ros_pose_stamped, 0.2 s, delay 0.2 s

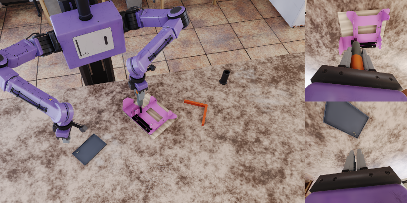R 525 -284 888, 0 -19 -98, 90 -43 8, 10. L 467 107 942, 1 0 -100, 99 11 1, 30. Base. Camera 1162 -136 1932, -52 24 -82, 41 91 0
right_pose: {position: {x: 0.5252, y: -0.2840, z: 0.8882}, orientation: {x: 0.843, y: 0.529, z: -0.050, w: 0.079}}
right_gripper: {position: 0.0100}
left_pose: {position: {x: 0.4672, y: 0.1075, z: 0.9419}, orientation: {x: 0.666, y: 0.746, z: 0.006, w: 0.004}}
left_gripper: {position: 0.0296}
base: {forward: 0.0000, left: 0.0000, turn_left: 0.000}

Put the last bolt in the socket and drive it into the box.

right_pose: {position: {x: 0.5309, y: -0.2337, z: 0.8557}, orientation: {x: 0.919, y: 0.395, z: -0.002, w: 0.002}}
left_pose: {position: {x: 0.4676, y: 0.1080, z: 0.9368}, orientation: {x: 0.666, y: 0.746, z: 0.004, w: 0.003}}
left_gripper: {position: 0.0000}
base: {forward: 0.0001, left: 0.0000, turn_left: 0.000}
